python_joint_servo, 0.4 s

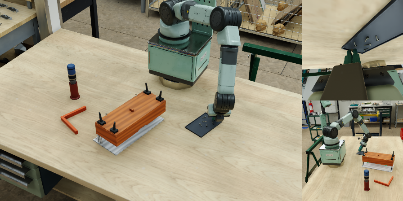R joints -62 68 -18 90 31 63 -5, 232 297 29, -48 -28 -83, 51 -86 0, 6. Camera 1664 733 1239, -70 -38 -61, -47 88 0
arm.servo_j([-1.076, 1.187, -0.323, 1.562, 0.549, 1.092, -0.095])
arm.gripper.move(0.006)

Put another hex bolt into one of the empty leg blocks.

arm.servo_j([-1.062, 1.049, -0.405, 1.617, 0.488, 1.052, -0.203])
arm.gripper.move(0.000)
